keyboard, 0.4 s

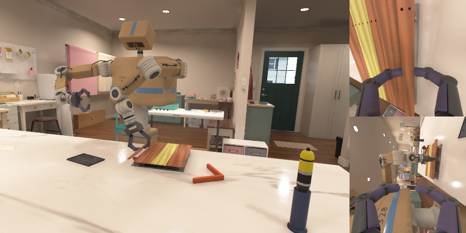R -479 118 1199, 91 0 -41, 0 100 0, 31, tips 0 -24 130, 0 23 130. L -148 339 1026, 42 90 -9, -89 43 17, 17, tips 0 18 129, 0 -16 130. Base. Camera 378, 1 16 99, 100 -4 0

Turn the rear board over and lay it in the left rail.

L> d3 f7 w1 x15
